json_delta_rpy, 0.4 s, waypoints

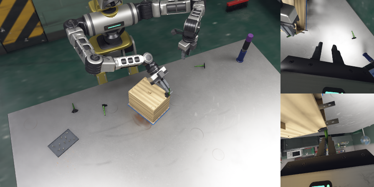R 502 165 939, 74 33 -59, -42 91 -2, 7. L 400 310 1057, 0 1 -100, -43 90 0, 30. Base. Camera 1249 -285 2148, -53 20 -82, 37 93 -1

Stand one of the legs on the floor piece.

{"right": {"position": {"x": 0.0, "y": 0.2, "z": -0.9}, "rotation": {"roll": 0.2, "pitch": 0.5, "yaw": 0.0}, "grip": 0.24}, "left": {"position": {"x": 0.2, "y": 0.1, "z": -0.1}, "rotation": {"roll": 0.0, "pitch": -0.1, "yaw": 0.0}}, "base": {"forward": 0.1, "left": -0.1, "turn_left": 0.0}}
